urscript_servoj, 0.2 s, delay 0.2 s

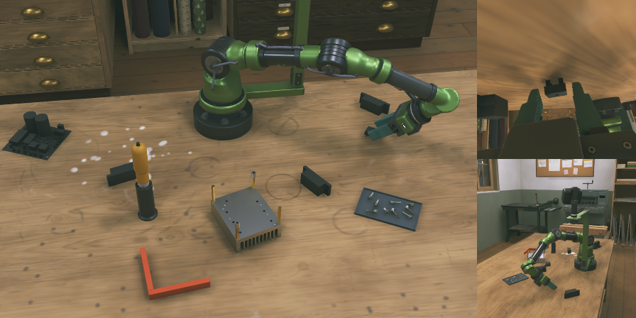R joints -55 71 32 52 -62 133 -22, 128 414 30, -42 -57 -70, 80 -60 1, 43. Camera 1372 -139 1070, -74 10 -66, 13 99 0
servoj([-0.9533, 1.2351, 0.5504, 0.9023, -1.0760, 2.3171, -0.3835])
rq_move(139)

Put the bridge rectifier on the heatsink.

servoj([-0.9309, 1.2249, 0.5699, 0.9757, -1.0298, 2.2267, -0.3086])
